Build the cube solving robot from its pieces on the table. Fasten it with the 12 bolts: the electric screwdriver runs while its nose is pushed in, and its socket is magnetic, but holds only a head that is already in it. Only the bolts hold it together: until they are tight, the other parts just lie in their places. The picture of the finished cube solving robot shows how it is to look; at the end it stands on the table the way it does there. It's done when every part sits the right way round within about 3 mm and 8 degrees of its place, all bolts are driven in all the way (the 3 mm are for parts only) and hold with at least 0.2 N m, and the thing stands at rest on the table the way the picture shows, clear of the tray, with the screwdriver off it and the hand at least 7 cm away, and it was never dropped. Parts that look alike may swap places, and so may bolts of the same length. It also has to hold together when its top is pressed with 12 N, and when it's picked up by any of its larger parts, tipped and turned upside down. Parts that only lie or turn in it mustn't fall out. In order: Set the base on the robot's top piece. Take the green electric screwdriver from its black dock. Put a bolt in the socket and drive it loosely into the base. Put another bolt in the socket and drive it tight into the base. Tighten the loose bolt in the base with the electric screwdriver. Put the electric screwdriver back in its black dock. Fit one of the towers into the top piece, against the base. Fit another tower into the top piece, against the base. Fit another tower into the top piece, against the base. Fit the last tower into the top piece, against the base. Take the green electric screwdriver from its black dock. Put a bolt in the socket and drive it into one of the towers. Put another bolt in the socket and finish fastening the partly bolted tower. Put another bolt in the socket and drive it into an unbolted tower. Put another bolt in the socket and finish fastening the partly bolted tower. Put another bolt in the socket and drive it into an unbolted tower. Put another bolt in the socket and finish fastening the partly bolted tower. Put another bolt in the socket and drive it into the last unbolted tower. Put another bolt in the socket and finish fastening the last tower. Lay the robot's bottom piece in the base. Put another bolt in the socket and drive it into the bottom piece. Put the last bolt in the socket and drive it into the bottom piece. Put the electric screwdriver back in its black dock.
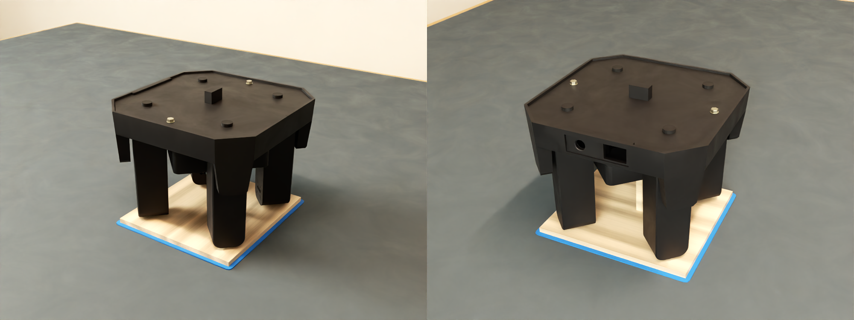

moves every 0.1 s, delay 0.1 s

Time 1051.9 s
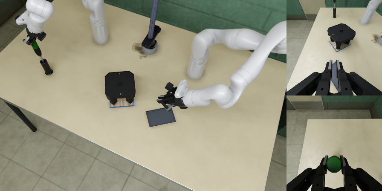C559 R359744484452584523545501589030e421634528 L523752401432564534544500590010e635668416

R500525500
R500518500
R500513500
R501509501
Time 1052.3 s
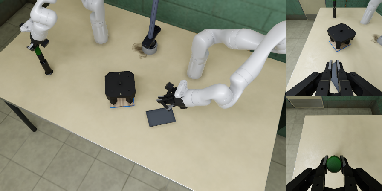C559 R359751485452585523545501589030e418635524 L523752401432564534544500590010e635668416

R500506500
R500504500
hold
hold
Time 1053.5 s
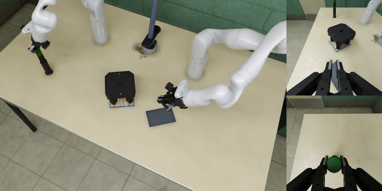C559 R359753485452585523545501589056e418636523 L523752401432564534544500590015e635668416

hold
L500500500500500500512
hold
L500500500500500500514
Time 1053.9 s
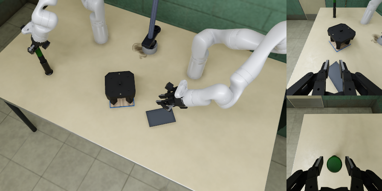C559 R359753485452585523545501589057e418636523 L523752401432564534544500590026e635668416

R502498499
R503495498 L500500500500500500510
R506489497
R508484497 L500500500500500500503
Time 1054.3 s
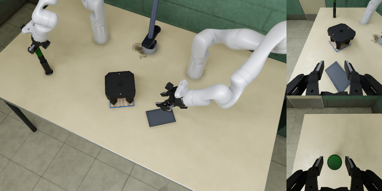C559 R360751484452585523545501589057e419635524 L523752401432564534544500590052e635668416

R509478495
R508475495
R507476496
R505480498
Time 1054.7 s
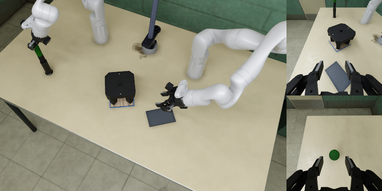C559 R364741482452585523545501589057e422634528 L523752401432564534544500590056e635668416

R502485499
R500491500
R499495500
hold
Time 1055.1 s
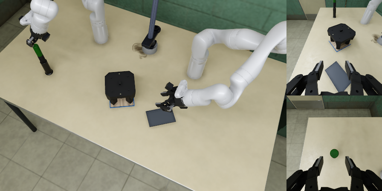C559 R365736482452585523545501589057e423633530 L523752401432564534544500590056e635668416

hold
hold
hold
hold
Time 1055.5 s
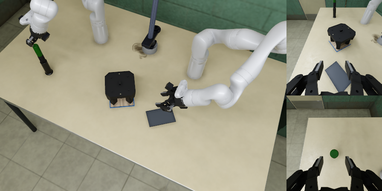C559 R364736482452585523545501589057e423633530 L523752401432564534544500590056e635668416

hold
hold
hold
hold
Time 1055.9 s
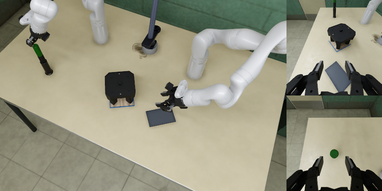C559 R364736482452585523545501589057e423633530 L523752401432564534544500590056e635668416

done
